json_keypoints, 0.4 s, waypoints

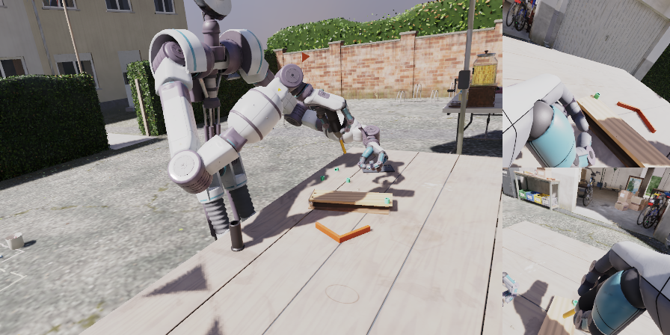R 555 21 1093, -1 38 -92, 98 18 6, 25, tips 23 36 153, 33 79 153, 8 82 153. L 560 288 849, -23 -83 -51, -95 30 -4, 0, tips 24 -46 133, 27 -71 136, 9 -54 93. Base. Camera 1056 -1065 1352, -61 73 -31, 78 61 -11
{"right": {"points": [556.0, -25.2, 1203.7, 532.8, 16.7, 1091.5, 576.4, 24.7, 1094.3], "thumb": [23.4, 35.7, 152.7], "index": [33.5, 79.0, 153.4], "middle": [8.4, 82.3, 153.1]}, "left": {"points": [588.3, 387.1, 910.7, 550.7, 291.0, 848.6, 569.8, 285.1, 849.4], "thumb": [23.9, -46.0, 133.4], "index": [27.0, -70.6, 135.7], "middle": [8.9, -54.2, 92.6]}, "base": [0.0, 0.0, 0.000]}

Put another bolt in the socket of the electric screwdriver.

{"right": {"points": [556.9, -30.8, 1210.5, 540.7, 11.1, 1098.3, 569.6, 16.5, 1100.0], "thumb": [24.5, 61.8, 143.8], "index": [31.5, 68.4, 149.9], "middle": [8.4, 68.6, 147.2]}, "left": {"points": [611.1, 362.3, 918.4, 551.3, 287.9, 845.0, 568.2, 276.3, 845.8], "thumb": [24.4, -44.6, 133.3], "index": [26.6, -72.7, 135.5], "middle": [8.8, -54.2, 91.8]}, "base": [0.1, -0.2, 0.000]}
